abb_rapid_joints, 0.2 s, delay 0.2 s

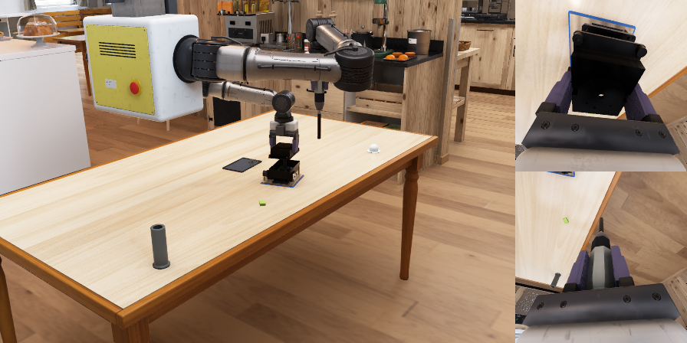R joints 80 67 -69 120 92 -102 -162, 431 -332 395, 0 0 -100, 57 -82 0, 30. L joints 66 -7 -90 60 68 -81 -96, 518 -129 128, -1 -1 -100, 27 -96 0, 75. Torso joints 420. Base. Camera -1042 -1236 733, 74 58 -34, 61 -79 -3
T_ROB_R: MoveAbsJ [80.1,66.6,-69.2,120.1,92.4,-102.2,-162.1], vmax, fine, tool0;
T_ROB_R: g_MoveTo 30.5;
T_ROB_L: MoveAbsJ [65.7,-6.9,-89.9,59.6,68.2,-80.6,-95.9], vmax, fine, tool0;
T_ROB_L: g_MoveTo 75.0;
Set_torso [419.8];
Set_base [0.0,0.0,0.0];

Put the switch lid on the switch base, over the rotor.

T_ROB_R: MoveAbsJ [80.2,66.6,-69.1,120.0,92.4,-102.2,-162.2], vmax, fine, tool0;
T_ROB_R: g_MoveTo 0.0;
T_ROB_L: MoveAbsJ [64.5,-7.8,-90.4,57.0,67.4,-78.9,-97.0], vmax, fine, tool0;
T_ROB_L: g_MoveTo 65.1;
Set_base [0.0,-0.1,0.0];
